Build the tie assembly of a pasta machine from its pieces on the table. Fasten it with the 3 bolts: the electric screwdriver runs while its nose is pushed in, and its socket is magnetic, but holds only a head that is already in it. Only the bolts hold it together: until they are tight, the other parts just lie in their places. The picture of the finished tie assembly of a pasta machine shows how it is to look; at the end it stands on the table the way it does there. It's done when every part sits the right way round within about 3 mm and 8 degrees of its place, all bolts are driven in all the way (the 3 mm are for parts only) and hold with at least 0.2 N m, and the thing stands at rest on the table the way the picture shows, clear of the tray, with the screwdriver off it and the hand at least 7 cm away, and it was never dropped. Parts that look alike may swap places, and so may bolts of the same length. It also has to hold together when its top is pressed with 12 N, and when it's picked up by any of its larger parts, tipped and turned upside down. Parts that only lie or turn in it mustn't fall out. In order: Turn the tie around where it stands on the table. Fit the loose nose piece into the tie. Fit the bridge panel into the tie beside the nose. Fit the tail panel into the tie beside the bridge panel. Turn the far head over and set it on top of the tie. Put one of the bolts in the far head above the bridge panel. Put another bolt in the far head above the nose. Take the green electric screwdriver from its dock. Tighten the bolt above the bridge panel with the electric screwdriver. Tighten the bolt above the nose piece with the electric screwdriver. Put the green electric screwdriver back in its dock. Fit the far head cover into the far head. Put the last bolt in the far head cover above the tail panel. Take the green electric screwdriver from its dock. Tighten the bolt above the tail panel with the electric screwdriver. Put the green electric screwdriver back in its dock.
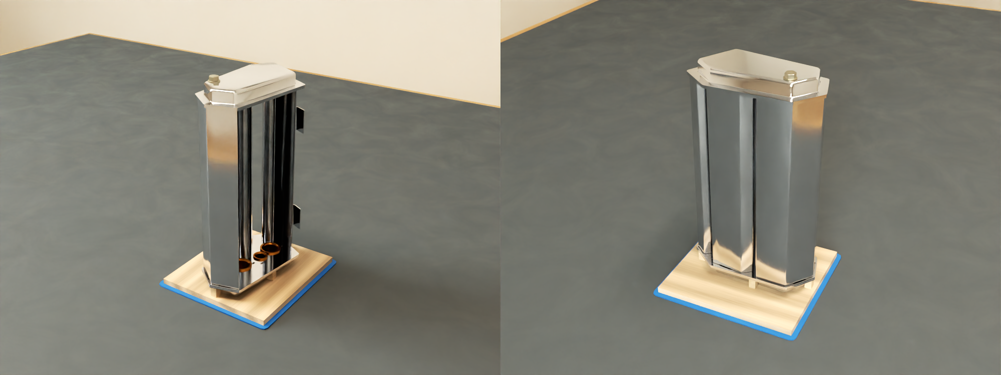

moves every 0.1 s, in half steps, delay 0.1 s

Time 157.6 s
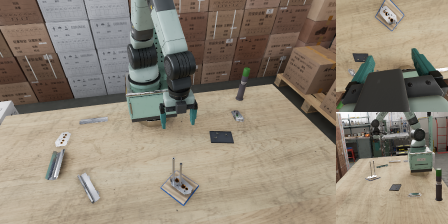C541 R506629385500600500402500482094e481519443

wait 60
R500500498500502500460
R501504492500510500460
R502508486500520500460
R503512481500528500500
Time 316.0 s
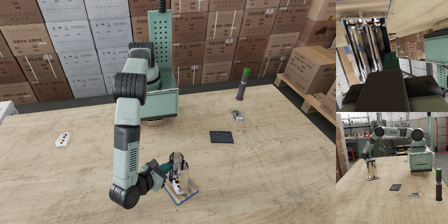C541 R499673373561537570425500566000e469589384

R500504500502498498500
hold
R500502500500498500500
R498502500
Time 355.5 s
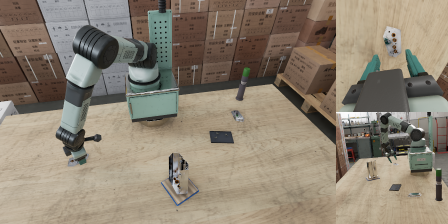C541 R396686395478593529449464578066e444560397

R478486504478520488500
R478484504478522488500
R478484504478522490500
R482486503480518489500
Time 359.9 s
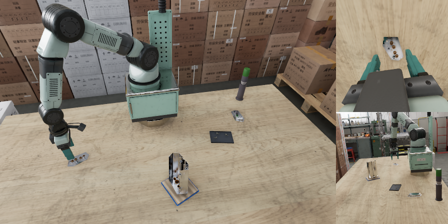C541 R387684397500600500462500592066e415552420

R502536502500474500500
R502538502500484500500
R502538502500492500500
R502538502
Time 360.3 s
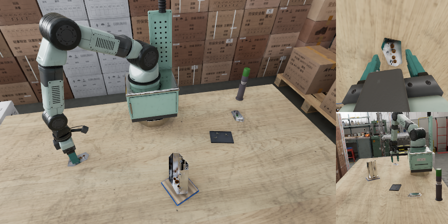C541 R388693397500600500446500584066e410559418

R500532502
R500516500
hold
R500500500
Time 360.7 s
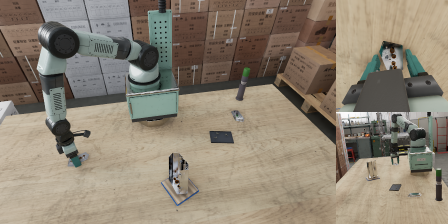C541 R388698398500600500445500583066e409563417

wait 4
R500502500
hold
R500502500
R500502500
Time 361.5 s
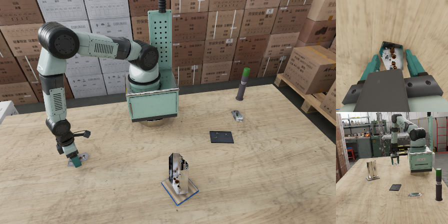C541 R388699398500600500445500583066e409563417

R500502500
R500502500
R500502500
R500502500
R500500500
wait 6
R500500500500500500496
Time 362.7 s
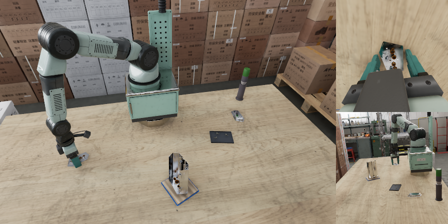C541 R388699398500600500445500583066e409564417

R500502500
R500502500500500500492
hold
R500502500500500500492
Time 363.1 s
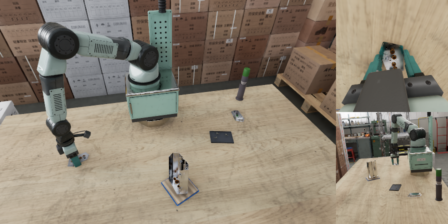C541 R388699398500600500445500583055e408564417

hold
R500502500500500500492
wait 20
R498498500
R498492500
R498480502
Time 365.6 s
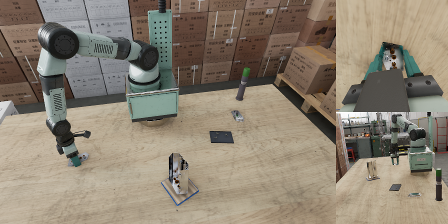C541 R388699398500600500445500583054e408563417

R500468502
R507456495500496500500
R521448482500490500500
R541448467500482500500
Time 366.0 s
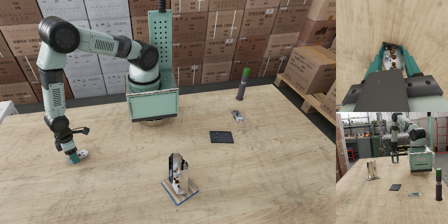C541 R389692397500600500444500583054e410558419

R561456453500472500500
R573464449500468500500
R577464451500466500500
R575464453502466500500
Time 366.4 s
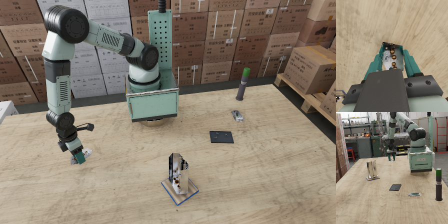C541 R403682387499600500427500569054e424548416

R575464451500466500500
R573466451500468500500
R577468453500466498500
R580468454500466498500
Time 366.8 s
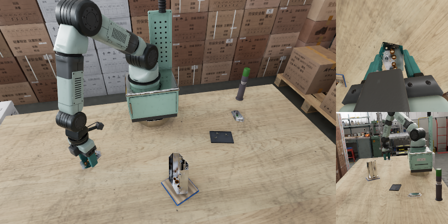C541 R417675378499600500414500551054e433544414

R580466454500468500500
R583466454500466500500
R582468460500466500500
R585468461500466500500
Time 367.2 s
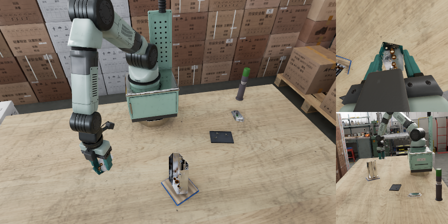C541 R435668368500600500404500527054e444541412

R587470461500466500500
R585472461500468500500
R583472462500468500500
R581474464500468498500
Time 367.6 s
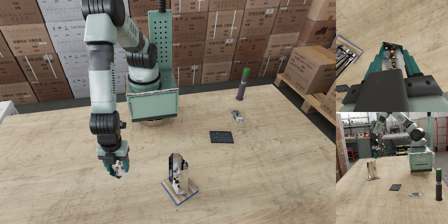C541 R454661360500600500400500501054e453539411

R584474468500466498500
R584472472500466500500
R588468471500466500500
R583468474500468500500
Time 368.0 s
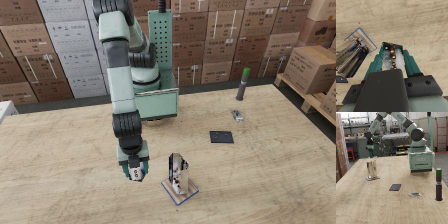C541 R472655353500600500403500476054e461539410

R579468475500470500500
R567474479500474500500
R550480485500480500500
R531488491500488498500
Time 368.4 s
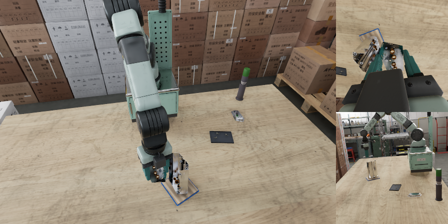C541 R490648347500600500412500453054e469540408

hold
R502500500500498500500
hold
hold
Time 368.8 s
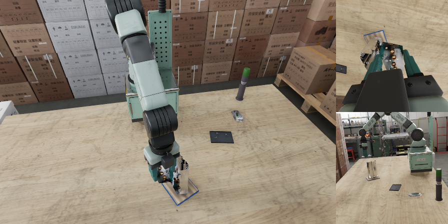C541 R493647346500600500414500450054e469541408

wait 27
R502500502
R515502518500502500500
R532508535e510488512
R544510547
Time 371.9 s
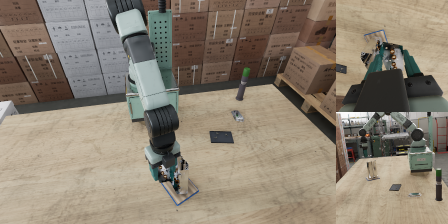C541 R495647349500600500413500450054e470539409

R547512551500502500500
R540512542
R529514530
R519514519
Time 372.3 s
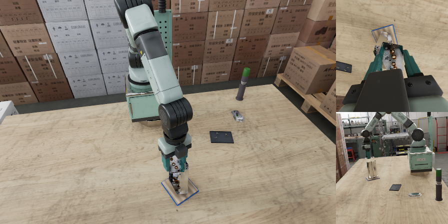C541 R504650358500600499413500451054e475537412

R513518514
R510520512
R510518511
R505512507
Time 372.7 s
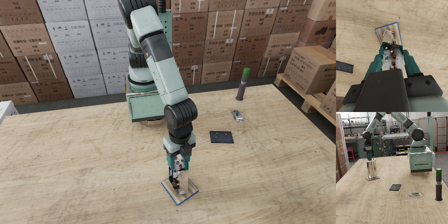C541 R507654361500600499413500451054e477538411

hold
hold
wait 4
R500500498
hold
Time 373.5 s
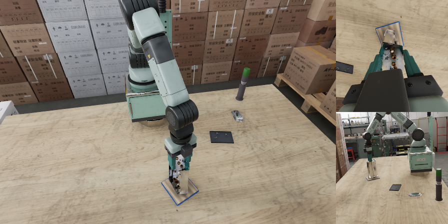C541 R508655362500600499413500451054e477538411

R500502500
hold
R502502500
hold
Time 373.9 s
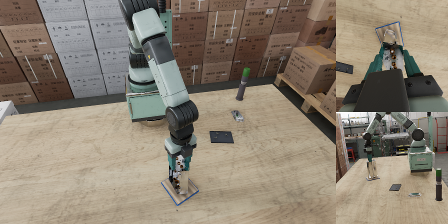C541 R508656362500600500413500451054e478539411

R500502500
hold
R500502500
hold
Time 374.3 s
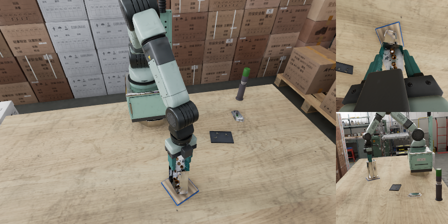C541 R508656362500600499413500451054e478539411

hold
R500500500
hold
R500502500
hold
R500502498
